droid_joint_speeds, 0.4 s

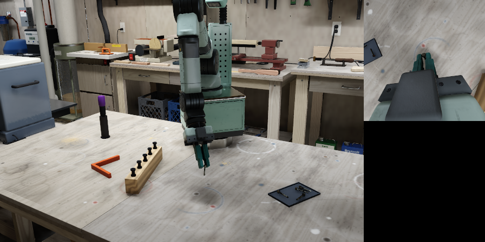R joints 27 45 5 124 -29 -25 3, 487 -169 123, 59 2 -81, 4 -100 0, 11. Camera 1541 -449 627, -93 19 -31, 21 98 -3

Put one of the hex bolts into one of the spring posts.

[-0.03, 0.00, -0.26, 0.21, 0.53, -0.52, 0.00, 1.00]
